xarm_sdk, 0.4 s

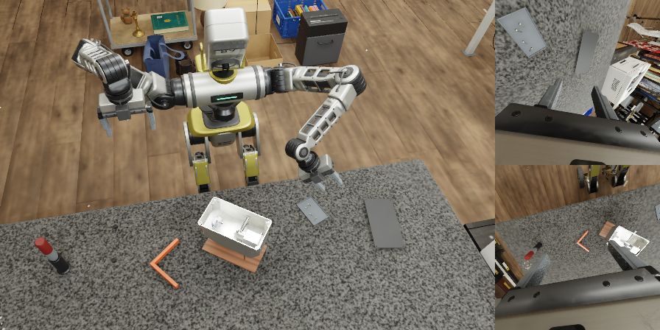R 343 -315 519, 0 1 -100, 0 100 1, 110. L 471 293 248, 23 60 -76, 18 74 64, 56. Base. Camera 1125 -171 1316, -59 15 -79, 21 98 3
right.set_servo_cartesian([343.3, -315.4, 518.6, 179.7, 0.1, -179.9])
right.set_gripper_position(850)
left.set_servo_cartesian([470.8, 292.9, 247.7, 139.9, 3.8, 163.3])
left.set_gripper_position(432)
base.move(0.0, 0.0, 0.0)

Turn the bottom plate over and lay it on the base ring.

right.set_servo_cartesian([343.7, -315.3, 518.4, 179.7, 0.1, -179.9])
left.set_servo_cartesian([487.2, 359.2, 178.4, 128.7, 2.6, 158.7])
